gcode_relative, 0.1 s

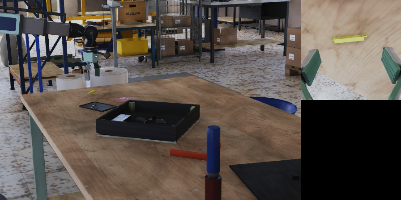R 676 -74 81, 0 1 -100, -72 -70 0, 91. Base. Camera 24 -2450 583, 36 90 -25, 92 -38 -2

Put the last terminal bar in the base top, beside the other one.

G91 G1 X-0.2 Y0.5 Z-7.2
